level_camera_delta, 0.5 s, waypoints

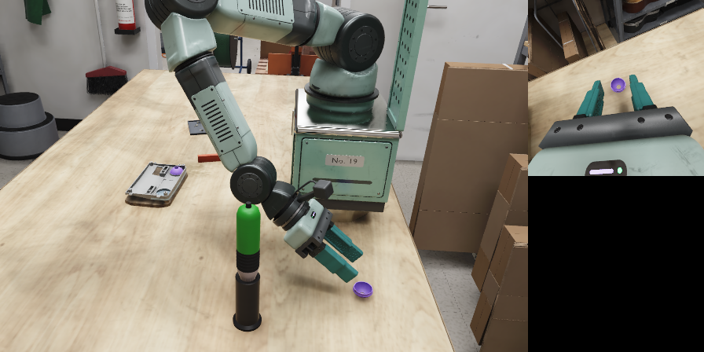R 164 499 612, 77 58 -27, -33 0 -94, 47. Camera 563, 1 47 88, 100 -3 0

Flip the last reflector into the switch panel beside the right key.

R523545494500500499500
